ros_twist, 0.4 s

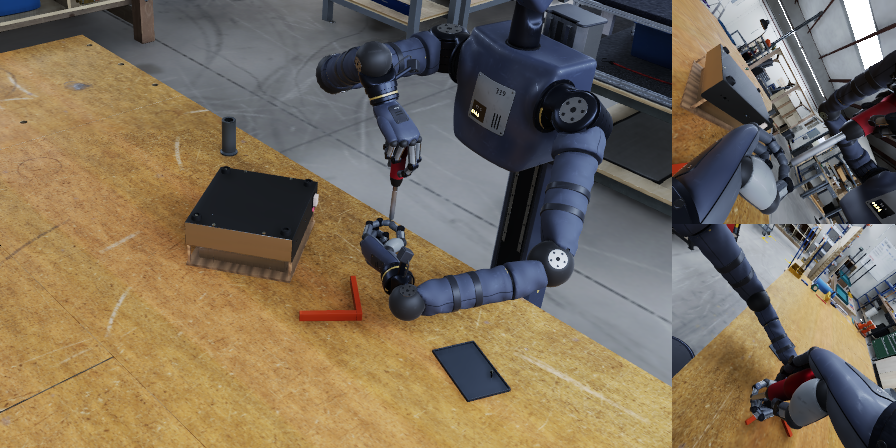R 472 106 299, 2 -9 -100, -11 99 -9, 22, tips 15 29 124, 23 66 125, 6 66 124, -10 43 56, -22 42 51. L 468 100 156, -82 -55 17, -56 83 0, 0, tips 18 -40 107, 19 -51 108, 7 -45 63, -10 -43 56, -22 -42 51. Base. Camera 1475 1273 1152, -49 -67 -55, -83 56 6

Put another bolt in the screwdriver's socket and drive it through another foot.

right_twist: {linear: {x: 0.001, y: -0.001, z: -0.003}, angular: {x: 0.00, y: 0.00, z: -0.62}}
right_gripper: {position: 0.007}
right_thumb: {thumb_x: 0.000, thumb_y: 0.000, thumb_z: 0.000}
right_index: {index_x: 0.000, index_y: 0.000, index_z: 0.000}
right_middle: {middle_x: 0.000, middle_y: 0.000, middle_z: 0.000}
right_ring: {ring_x: 0.000, ring_y: 0.000, ring_z: 0.000}
right_little: {little_x: 0.000, little_y: 0.000, little_z: 0.000}
left_twist: {linear: {x: 0.000, y: 0.000, z: 0.000}, angular: {x: 0.00, y: 0.00, z: 0.00}}
left_gripper: {position: 0.000}
left_thumb: {thumb_x: 0.000, thumb_y: 0.000, thumb_z: 0.000}
left_index: {index_x: 0.000, index_y: 0.000, index_z: 0.000}
left_middle: {middle_x: 0.000, middle_y: 0.000, middle_z: 0.000}
left_ring: {ring_x: 0.000, ring_y: 0.000, ring_z: 0.000}
left_little: {little_x: 0.000, little_y: 0.000, little_z: 0.000}
cmd_vel: {linear: {x: 0.000, y: 0.000}, angular: {z: 0.000}}
